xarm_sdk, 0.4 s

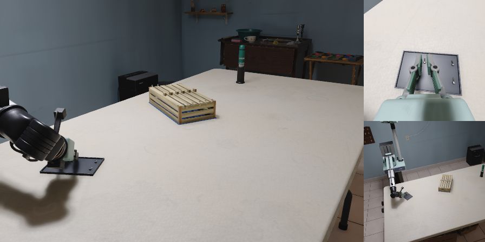R 652 144 24, -47 67 -58, 82 58 0, 11. Base. Camera 1403 -390 449, -53 77 -35, 82 57 -1
arm.set_servo_cartesian([651.9, 144.5, 23.9, -180.0, -54.8, 125.2])
arm.set_gripper_position(100)
base.move(0.0, 0.0, 0.0)

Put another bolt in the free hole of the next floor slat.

arm.set_servo_cartesian([652.4, 144.7, 20.8, -180.0, -54.8, 125.2])
arm.set_gripper_position(3)
base.move(0.0, 0.3, 0.0)
